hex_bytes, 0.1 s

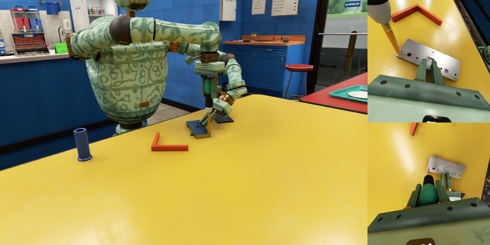R 89 236 938, 0 100 0, -65 0 76, 34. L 74 380 1013, -71 61 -34, -43 0 90, 12. Base. Camera 411, -1 35 94, 100 3 0

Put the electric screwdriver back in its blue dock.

8018077BA800800800C6A800800800800800800E30800800800
